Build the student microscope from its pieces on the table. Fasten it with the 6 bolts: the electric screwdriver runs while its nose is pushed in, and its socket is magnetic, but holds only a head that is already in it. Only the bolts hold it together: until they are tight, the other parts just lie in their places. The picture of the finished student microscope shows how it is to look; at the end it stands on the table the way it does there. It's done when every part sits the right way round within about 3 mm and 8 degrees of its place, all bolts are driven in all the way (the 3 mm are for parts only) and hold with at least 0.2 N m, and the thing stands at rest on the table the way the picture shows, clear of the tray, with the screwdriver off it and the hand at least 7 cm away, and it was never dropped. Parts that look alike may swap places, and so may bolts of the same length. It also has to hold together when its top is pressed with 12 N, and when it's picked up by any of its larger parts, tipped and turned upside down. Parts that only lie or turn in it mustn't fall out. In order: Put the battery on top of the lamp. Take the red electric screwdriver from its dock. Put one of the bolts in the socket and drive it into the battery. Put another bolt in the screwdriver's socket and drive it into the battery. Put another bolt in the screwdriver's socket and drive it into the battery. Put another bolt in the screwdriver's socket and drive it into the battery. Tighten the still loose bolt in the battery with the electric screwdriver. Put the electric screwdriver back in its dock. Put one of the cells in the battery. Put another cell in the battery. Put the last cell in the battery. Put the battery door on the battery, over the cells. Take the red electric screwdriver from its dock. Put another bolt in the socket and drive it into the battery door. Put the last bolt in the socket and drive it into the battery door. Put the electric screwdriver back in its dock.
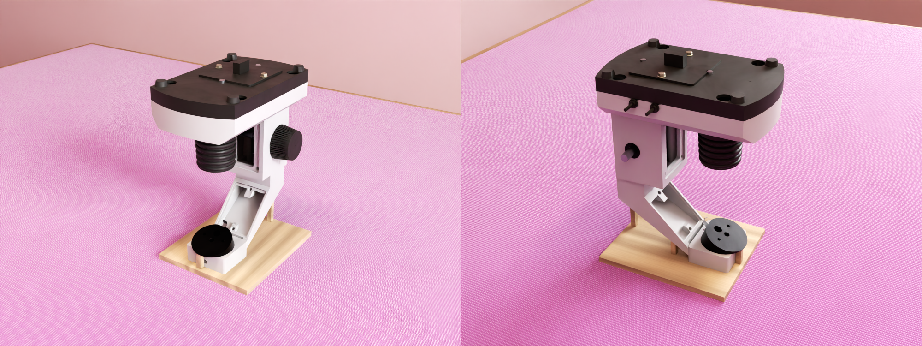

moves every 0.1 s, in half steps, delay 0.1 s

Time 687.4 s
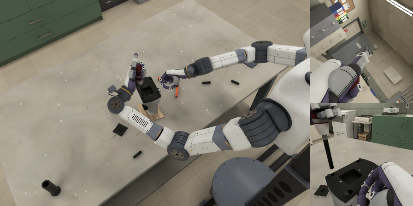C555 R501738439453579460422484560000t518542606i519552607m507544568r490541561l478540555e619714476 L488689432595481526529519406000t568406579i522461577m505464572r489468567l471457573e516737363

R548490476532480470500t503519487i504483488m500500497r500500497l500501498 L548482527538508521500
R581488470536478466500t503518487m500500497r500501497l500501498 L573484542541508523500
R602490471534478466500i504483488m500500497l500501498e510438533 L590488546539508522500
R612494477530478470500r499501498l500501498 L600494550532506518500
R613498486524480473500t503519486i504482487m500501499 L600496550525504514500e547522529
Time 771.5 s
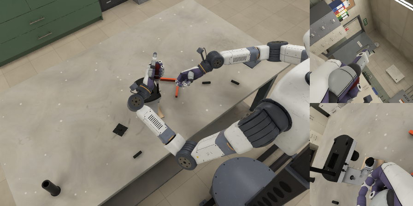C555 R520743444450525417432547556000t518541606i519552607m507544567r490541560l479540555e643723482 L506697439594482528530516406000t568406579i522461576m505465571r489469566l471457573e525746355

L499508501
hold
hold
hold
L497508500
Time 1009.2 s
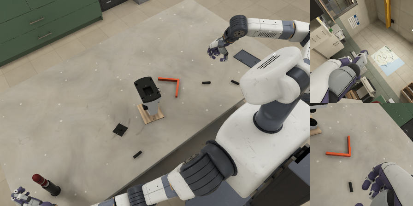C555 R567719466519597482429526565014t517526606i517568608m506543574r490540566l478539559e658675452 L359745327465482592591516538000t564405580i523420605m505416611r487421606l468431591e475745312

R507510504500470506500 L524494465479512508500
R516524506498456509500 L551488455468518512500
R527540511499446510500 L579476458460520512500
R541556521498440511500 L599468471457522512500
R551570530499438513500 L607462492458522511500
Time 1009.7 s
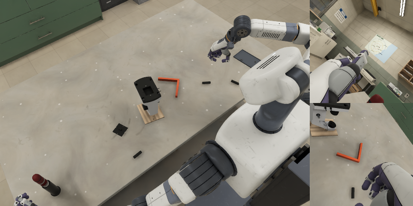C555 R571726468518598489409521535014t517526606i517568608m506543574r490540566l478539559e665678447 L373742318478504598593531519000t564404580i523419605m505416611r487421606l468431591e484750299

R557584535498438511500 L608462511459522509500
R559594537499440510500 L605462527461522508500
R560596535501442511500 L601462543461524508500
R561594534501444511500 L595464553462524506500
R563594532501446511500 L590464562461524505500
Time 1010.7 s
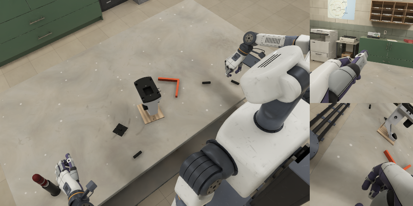C555 R600771484506600499417505445014t517526606i517568608m506543574r490540566l478539559e664689447 L418727342509567573585533458000t564405580i523419605m505416611r487421606l468431591e498748275

R541578523499440510500 L539474570451530504500
R528564517500450508500e446536524 L524482548458526502500
R516548512500468506500 L508490526469520502500
R507530507501484501500 L502496510480512501500
R501516501
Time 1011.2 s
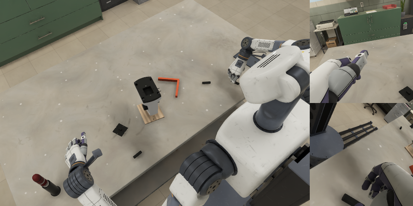C555 R606786488500600500440499420014t517526606i517568608m506543574r490540566l478539559e653698451 L424724352519587546574518435000t564405580i523419605m505416611r487421606l468431591e481736269

R500506500501498499500
R500500500
hold
hold
hold
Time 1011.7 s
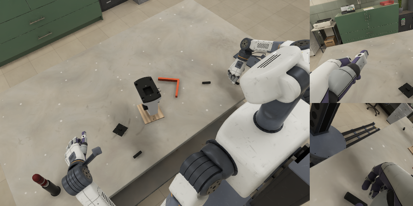C555 R606786488500600500441500419014t517526606i517568608m506543574r490540566l478539559e653698451 L424724352519587545573518434000t564405580i523419605m505416611r487421606l468431591e480735269

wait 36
R500502500
R499510501
R497520503
R496526504
R499526504
R500524503
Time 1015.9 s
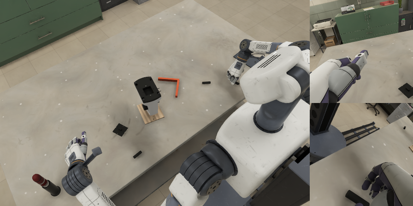C555 R606790489500600500441500419014t517526606i517568608m506543574r490540566l478539559e650701452 L424724352519587545573518434000t564405580i523419605m505416611r487421606l468431591e480735269

R501520501
R500512500
hold
hold
Rt500505500i500496501
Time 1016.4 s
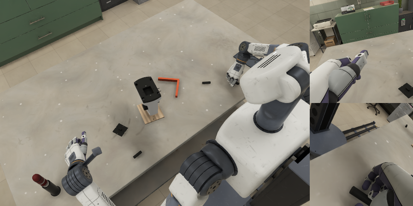C555 R606793489500600500441500419014t517526606i517568607m506543574r490540566l478539559e649702452 L424724352519587545573518434000t564404580i523419605m505416611r487421606l468431591e480735269

hold
Ri500496500
Ri500497500
Rt500499499i500498499m500500499
Rt501501499i501497499m500500497r500500497l501500497
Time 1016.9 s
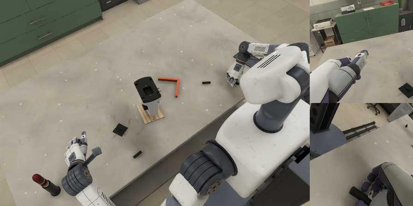C555 R606793489500600500441500419007t517531606i518563607m506543574r490540566l478539559e649702452 L424724352519587545573518434000t564404580i523419605m505416611r487421606l468431591e480735269

Ri501496499
Rt501502499m500500497r500500497
Rt500502500m500500497r500500497l500500498
Rt500502500i500498500m500500497l500500498
Rt500503500i500497500m500500497r500500497l500500498
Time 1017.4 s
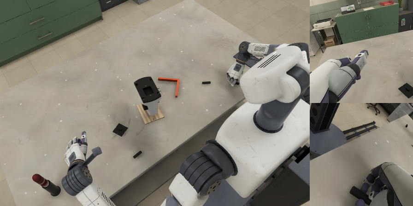C555 R606793489500600500441500419004t518533606i519560607m506543569r490540561l479539555e649702452 L424724352519587545573518434000t564404580i523419605m505416611r487421606l468431591e480735269

Rt500503499m500500497r500501497l500501498
Rt500503499i500497499m500500497
Rt500503499i500497499m500501498r500501498l500501499
R499498501i501496499m500501498r500501499l500501499
R499494501t500503499r500501499l500501499
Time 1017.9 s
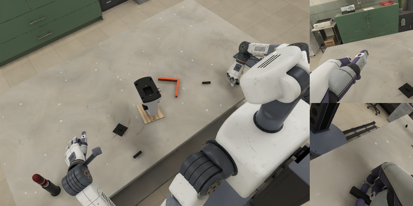C555 R606793489500600500441500419003t518534606i518559607m506544565r490541558l478540553e649702452 L424724352519587545573518434000t564404580i523419605m505416611r487421606l468431591e480735269

R499490501
R500484500t500504498
R500478500
R500474500
R499480501
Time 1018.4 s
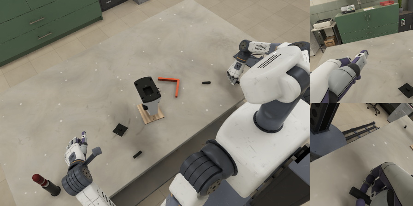C555 R605789489500600500441500419003t518534606i519559608m506544564r490542558l478541552e651700451 L424724352519587545573518434000t564404580i523419605m505416611r487421606l468431591e480735269

R499490501
hold
hold
Ri500496498
hold
hold
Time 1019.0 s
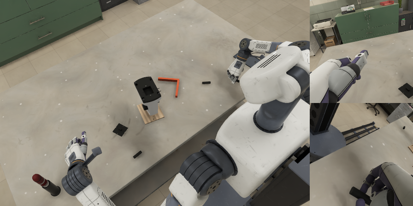C555 R605788489500600500441500419003t518534606i518559608m506544564r490542558l478541552e651699451 L424724352519587545573518434000t564404580i523419605m505416611r487421606l468431591e480735269

Rt501503499
hold
hold
hold
hold
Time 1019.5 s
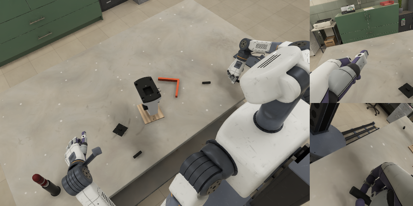C555 R605788489500600500441500419003t518534606i518558608m506544564r490542558l478541552e651699451 L424724352519587545573518434000t564404580i523419605m505416611r487421606l468431591e480735269

hold
hold
hold
Rt500503499
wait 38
Rt500503499
R496488496500502500500
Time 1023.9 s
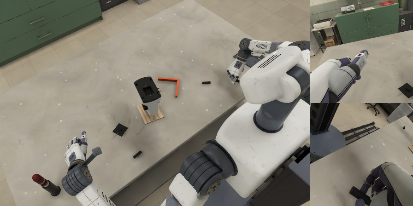C555 R605788489500600500441500419003t518534606i518558608m506544564r490542558l478541552e651699451 L424724352519587545573518434000t564405580i523419605m505416611r487421606l468431591e480735269

R488470492500508500500
R471448485503516500500
R449434476506524500500
R427426467506526500500e534458493
R413426465506524500500 L500500500
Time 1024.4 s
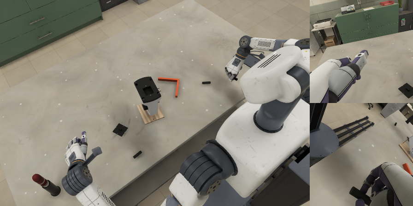C555 R596776485501600503430503428003t518533606i518558608m506544564r490542558l478541552e658693449 L424724352519587545573518434000t564405580i523419605m505416611r487421606l468431591e480735269

R409432464503520500500
R403436461504518501500
R403442461503516503500
R402444460503514503500
R402448460501514501500e466488520
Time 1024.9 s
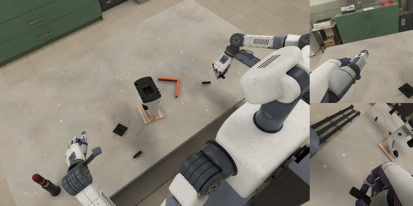C555 R574761476501600506421505439003t518533606i518558608m506544564r490542558l478541552e657689451 L424723352519587545573518434000t564404580i523419605m505416611r487421606l468431591e480735269

R402448460503512500500
R400450458503512500500
R400452458503510503500
R397456459503510503500e439490526
R395458462503510503500
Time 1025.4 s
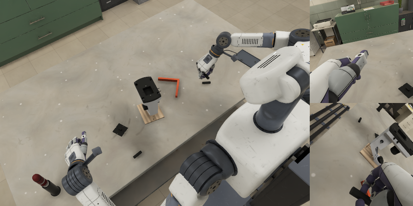C555 R550749467501600508415505447003t518533606i518558608m506544564r490542558l478541552e645687457 L424724352519587545573518434000t564404580i523419605m505416611r487421606l468431591e480735269

R395460462503510503500
R394460459503508503500
R397464459503508503500e415484517
R394468459503508503500
R392470462502508504500
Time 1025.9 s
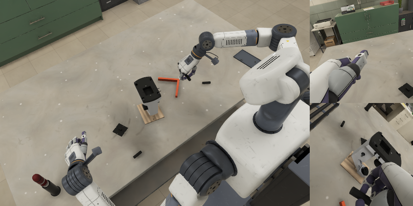C555 R524740457501599511412505454003t518533606i518558608m506544564r490542558l478541552e625683462 L424723352519587545573518434000t564404580i523419605m505416611r487421606l468431591e480735269

R390474460502506504500
R390474463503506503500e401484499
R393480460503506503500 Le500500500
R392482462503506506500e400486485
R390484460503506508500 Le506490500
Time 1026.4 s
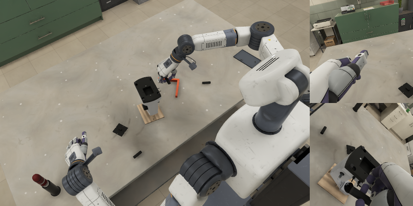C555 R498734449499599512409504458003t518533606i518558608m506544564r490542558l478541552e601679461 L423723352519587545573518434000t564405580i523419605m505416611r487421606l468431591e480735269

R396502463503506508500e407508475
R402512465503504508500
R422518473
R452530478502500504500
R478524491
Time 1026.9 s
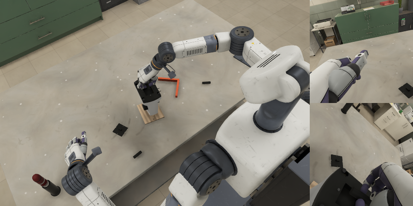C555 R477737441495599514408501461003t518533606i518558608m506544564r490542558l478541552e582682455 L423724352519587545573518434000t564404580i523419605m505416611r487421606l468431591e480735269

hold
hold
hold
hold
hold
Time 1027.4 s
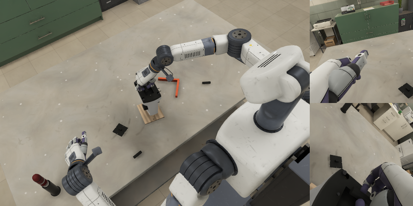C555 R476738441494599515408500461003t518533606i518558608m506544564r490542558l478541552e581683455 L424724352519587545573518434000t564404580i523419605m505416611r487421606l468431591e481735269

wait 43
Rt500504498
hold
hold
hold
hold
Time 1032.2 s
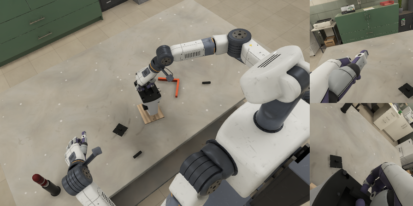C555 R476738441494599515408500461003t517534606i518558608m506544564r490542558l478541552e581683455 L424724352519587545573518434000t564404580i523419605m505416611r487421606l468431591e481735269

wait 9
R500502500
R499510499500502500500
R497518497
R497522497501504501500
R497520497500504500500
R500514497496502499500
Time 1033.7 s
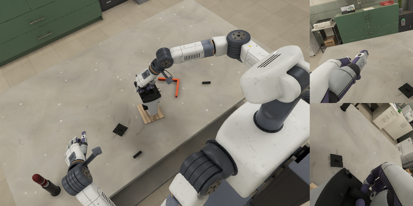C555 R476742440494599515407500463003t517534606i518558608m506544564r490542558l478541552e581685455 L424724352519587545573518434000t564404580i523419605m505416611r487421606l468431591e481735269

R500508497491500498500t500503499
R501502499490500496500
R501502499490500496500i501496498
hold
hold
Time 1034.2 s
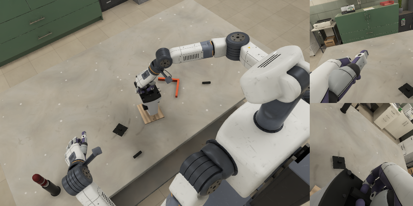C555 R476743440496600508407499463003t517533606i519558607m506544564r490542558l478541552e580687454 L424724352519587545573518434000t564405580i523419605m505416611r487421606l468431591e481735269

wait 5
R500500500
hold
Ri500497499
Rt500501500i500499500
Rt500499500i500501500
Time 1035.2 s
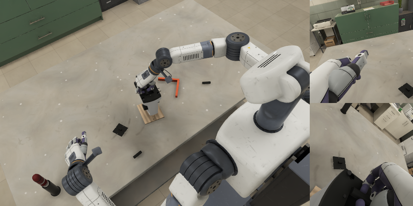C555 R476743440496600508407499463003t517533607i518558607m506544564r490542558l478541552e580687454 L424724352519587545573518434000t564404580i523419605m505416611r487421606l468431591e481735269

Rt500497500i500503500
hold
Ri500501500
Rt500499500i500502500
Rt500499500i500502500
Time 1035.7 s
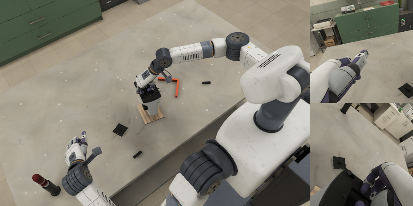C555 R476743440496600508407499463007t517530607i518561607m506544564r490542558l478541552e580687454 L424724352519587545573518434000t564404580i523419605m505416611r487421606l468431591e481735269

Rt500497500i499505500m500500501r500500501l500500501
R500498500m500499505r500500502l501498503
R500496500t500497500i499504500m500499507
R500490500m500499507r500497504l500499502
R500484500m500500505r500498504l500500502
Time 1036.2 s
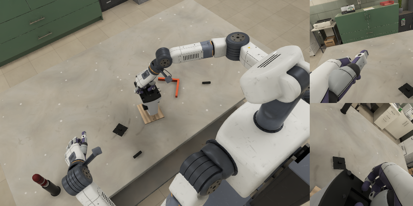C555 R476742440496600508407499463013t517527607i517567607m506543571r490541560l479539555e580687454 L424724352519587545573518434000t564404580i523419605m505416611r487421606l468431591e481735269

R500476500l500500502
R501474499r500500502
R501480499r500500502l500500502
R500490500m500500501r500500502
Rl500500502e497490500
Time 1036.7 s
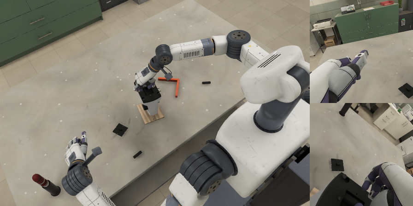C555 R476738439496600508407499463014t517526607i517567607m506543574r490540565l478539558e581684455 L424724352519587545573518434000t564404580i523419605m505416611r487421606l468431591e481735269

hold
hold
hold
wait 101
Lt506507505i499498505m500503499r500501500
Lt512532521i497491515m500516494r500509497l500503499
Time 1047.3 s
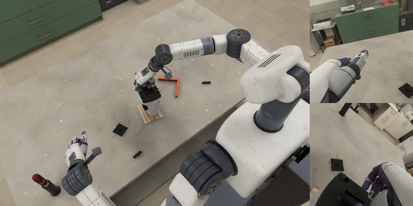C555 R476738440496600508407499463014t517526607i517567607m506543574r490540565l478539559e581683455 L424724352519587545573518434000t565406581i523419606m505417611r487422606l468431591e481735269

Lt499563538i494481519m500531484r501525487l503514496
Lt464586540i493480513m501535473r502534471l507525481
Lt446574525i495490504m501523474r503528466l509526475
Lt451550507i498495500r502514475l509515476
Lt474524497m500501491l505504487
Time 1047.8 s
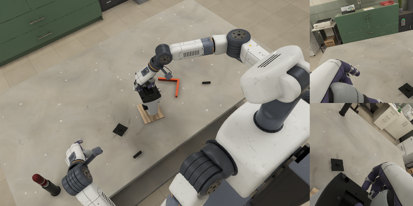C555 R476738440496600508407499463014t517526607i517567607m506543574r490540565l478539559e581683455 L424724352519587545573518434061t527502626i515397624m506455580r490459571l477460567e481735269

Lt490510497m501501494r501501496l502501494
Lt496504499r500500498l501500497
hold
Lm500501499
hold
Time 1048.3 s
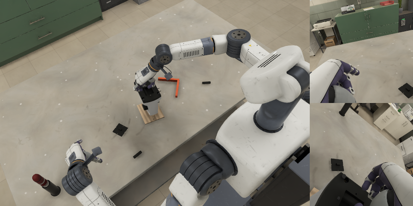C555 R476738440496600508407499463014t517526607i517567607m506543574r490540565l478539559e581683455 L424724352519587545573518434072t516512623i516395624m506456574r490460566l479461560e481735269

hold
Lt499489502i499515502
Lt499486501i499517498
Lt500486501i500515496
Li500512485
Li501511485
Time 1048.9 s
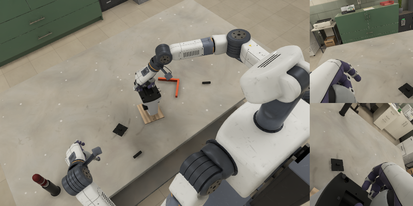C555 R476738440496600508407499463014t517526607i517567607m506543574r490540565l478539559e581683455 L424724352519587545573518434045t515496626i515415619m506456574r490460566l479461560e481735269

Lt500500497i501510488
Lt500495494i502510496
Lt500489486i501509499
Lt501489484i501505500
Lt500491487i500503500
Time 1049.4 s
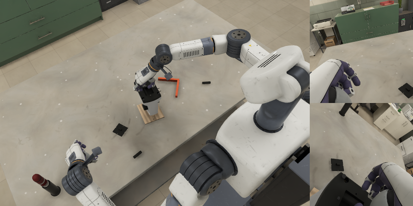C555 R476738440496600508407499463014t517526607i517567607m506543574r490540565l478539559e581683455 L424724352519587545573518434027t516486613i517431608m506456574r490460566l479461560e481735269

Lt501492494
Lt501490498
Lt500497499i501505498m500500499r500500499l500500499
Lt500493497i502511495m500500497r500500497l500500497
Lt501486495i503517492l501500497
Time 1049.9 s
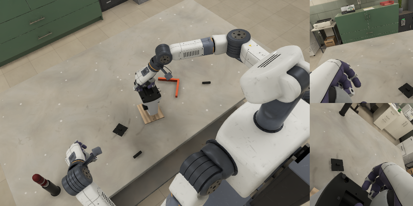C555 R476738440496600508407499463014t517526607i517567607m506543574r490540565l478539559e581683455 L424724352519587545573518434014t516476606i518437606m506457573r490460565l478461559e481735269

Lt501487496i502511495m500500497r500500497
Lt500502502i498490504m500500502r500500502l500500502
Lt500508504r500500502l500500502
hold
Lm500500502r500500501
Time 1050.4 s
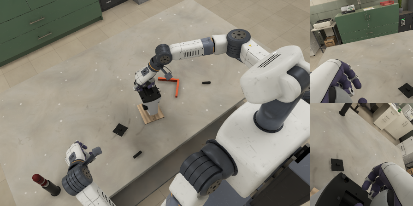C555 R476738440496600508407499463014t517526607i517567607m506543574r490540565l478539559e581683455 L424724352519587545573518434012t517472606i517433607m506457573r490460565l479461559e481735269

Lr500500501
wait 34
R504496501500504497500 L500500500500506500500
R513486504498510496500 L499500501501514501500
R529476510497520494500 L497502503501528501500
R552470517495532493500 L496502504501542501500
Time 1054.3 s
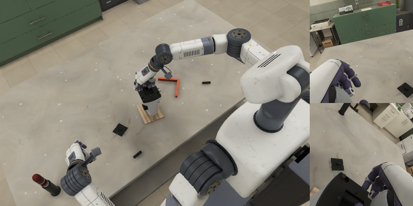C555 R478736440498600508406501467014t517526607i517567607m506543574r490540565l478539559e583681456 L424724352521587544569518430014t517473607i517432607m506457575r490460566l479461559e479734270

R575468524495538490500 L497504506502554504500
R592470532495538490500 L496506507503560503500
R601474534495534493500e591464525 L496510510504562504500e448476528
R604476534495532493500 L495514509506562503500
R605478533497530492500 L498518511507564504500
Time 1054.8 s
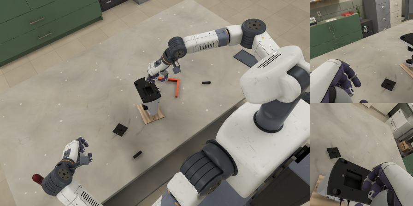C555 R498729446505600503400506495014t517526607i517567607m506543574r490540566l478539559e602673461 L423725353537587532531521407014t517473607i517432607m506457575r490460566l479461559e468728275

R605478533497528492500 L498520511507564504500
R606480531495526493500 L499522516509562502500
R607480534495526493500e599484498 L502526518509562502500e453464549
R608484533495526493500 L507528519510562504500e454452542
R609488531497528492500 L508532518510562504500e455448541
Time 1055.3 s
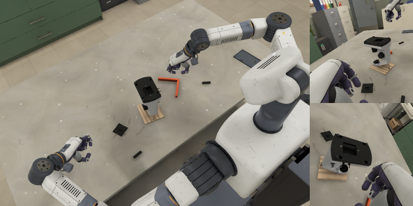C555 R523724454511599498402511518014t517526607i517567607m506543574r490540566l478539559e626669462 L424731356548586516480528406014t517473607i517432607m506457575r490460566l479461559e456719286

R608490530497528492500 L511536518513562504500e460458550
R606488531497528492500 L517540520513562504500e466468558
R604486531494528492500 L521542522513560504500e474474562
R598486529494530492500 L522542523513558504500e480478560
R592488526495532490500 L524542521514556505500e479472556
